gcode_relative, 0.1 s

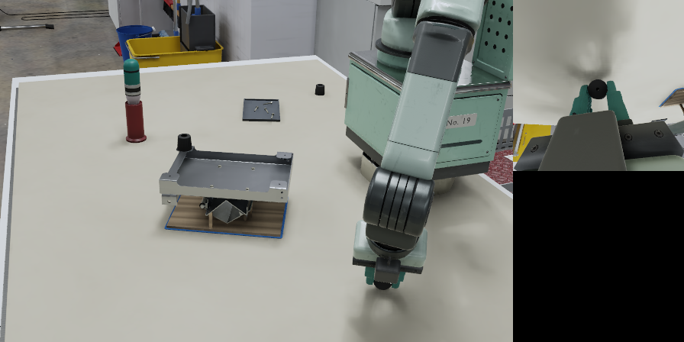R 246 343 34, -26 -45 -86, 87 -50 0, 27. Camera 674 1009 591, -28 -85 -45, -95 31 2

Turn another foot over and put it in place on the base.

G91 G1 X-0.1 Y0.0 Z-1.8 A-2.3 B1.4 C0.0 S0.1
